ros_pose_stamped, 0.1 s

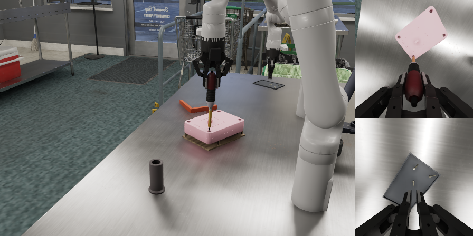R 258 -716 66, 0 0 -100, -13 99 0, 10. L 395 117 249, 0 -3 -100, -92 -38 1, 29. Camera 152 1186 579, 29 -87 -39, -95 -32 0
right_pose: {position: {x: 0.2576, y: -0.7163, z: 0.0660}, orientation: {x: 0.067, y: -0.998, z: -0.001, w: 0.002}}
right_gripper: {position: 0.0100}
left_pose: {position: {x: 0.3950, y: 0.1167, z: 0.2494}, orientation: {x: 0.832, y: -0.555, z: 0.007, w: 0.011}}
left_gripper: {position: 0.0292}

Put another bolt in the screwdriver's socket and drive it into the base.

left_pose: {position: {x: 0.3950, y: 0.1167, z: 0.2502}, orientation: {x: 0.832, y: -0.555, z: 0.007, w: 0.011}}
left_gripper: {position: 0.0000}
